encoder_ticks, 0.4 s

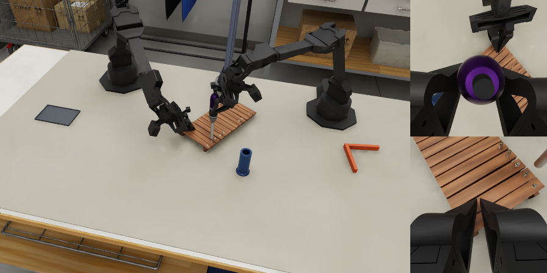R joints 39 30 94 48 59 -108, 344 -74 35, -32 56 -77, 87 50 0, 4. L joints 51 25 67 11 64 -27, 387 9 181, 12 -43 -90, -97 -26 0, 30. Camera 1261 138 887, -72 -12 -69, -21 98 4
2491,2386,3121,2590,2723,821,4,2628,2335,2807,2176,2779,1743,30

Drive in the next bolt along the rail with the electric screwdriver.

2491,2386,3121,2590,2723,821,4,2628,2335,2807,2176,2779,1743,25
